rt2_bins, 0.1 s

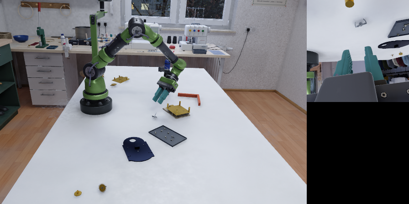R 324 -76 88, -52 -47 -71, 67 -74 0, 25. Camera 222 -1189 571, 7 91 -41, 100 -5 4

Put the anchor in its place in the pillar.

0 129 130 117 130 125 145 195
